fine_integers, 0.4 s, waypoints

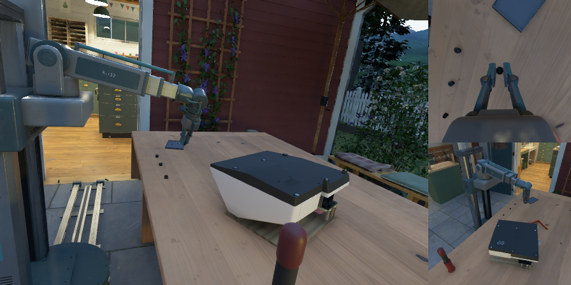R 551 52 840, -14 35 -93, 93 37 0, 14. Base. Camera 263 -1073 1163, 35 90 -26, 94 -34 10
55077,5193,84020,-15715,-23281,-3072,1450,0,0,0

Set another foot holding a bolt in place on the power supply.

58229,1809,99723,-10555,-25685,-2057,973,-2,-145,0
